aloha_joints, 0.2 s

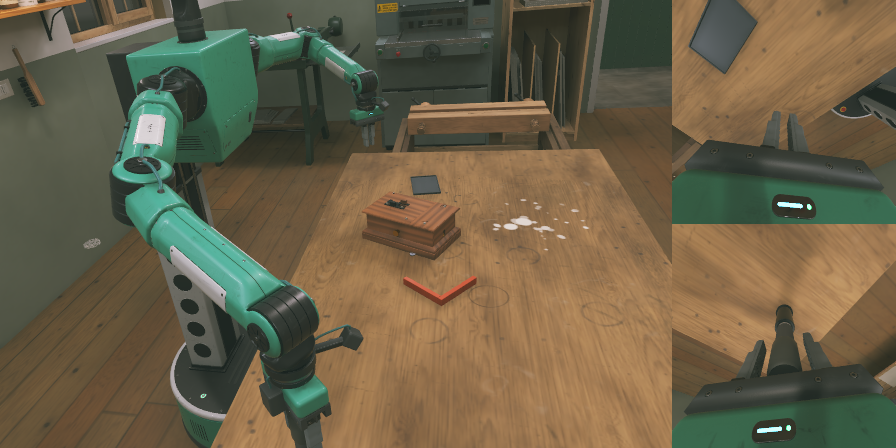R joints 75 69 -90 38 -83 77 -77, 524 -827 181, 0 0 -100, 71 -71 0, 55. L joints 74 77 -93 123 -103 76 -2, 433 382 182, 0 0 -100, -77 -64 0, 12. Torso joints 714. Base. Camera 738 -1306 801, -23 85 -48, 97 21 -10
[1.292, 1.347, -1.627, 2.145, -1.806, 1.328, -0.038, 0.11, 1.302, 1.209, -1.563, 0.668, -1.442, 1.341, -1.341, 0.50, 0.714, 0.000, 0.000, 0.000]

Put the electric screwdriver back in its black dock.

[1.292, 1.347, -1.627, 2.145, -1.805, 1.328, -0.039, 0.11, 1.364, 1.230, -1.557, 0.699, -1.481, 1.398, -1.324, 0.50, 0.714, 0.000, 0.000, 0.000]
